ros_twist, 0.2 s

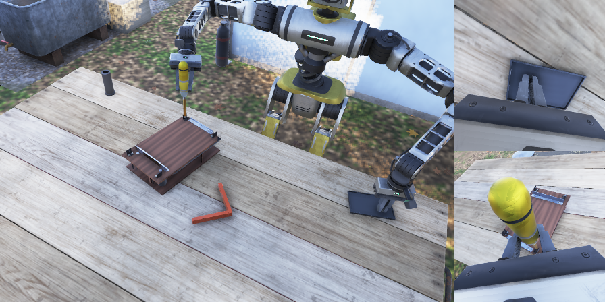R 401 -378 226, 72 33 -61, 42 -91 1, 33. L 407 402 16, 0 0 -100, 29 -96 0, 6. Base. Camera 1273 182 921, -66 -28 -70, -44 90 6

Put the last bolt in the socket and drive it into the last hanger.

right_twist: {linear: {x: 0.000, y: 0.000, z: 0.000}, angular: {x: 0.00, y: 0.00, z: 0.00}}
right_gripper: {position: 0.024}
left_twist: {linear: {x: -0.030, y: -0.017, z: -0.005}, angular: {x: 0.00, y: 0.00, z: 0.00}}
left_gripper: {position: 0.006}
cmd_vel: {linear: {x: 0.000, y: 0.000}, angular: {z: 0.00}}
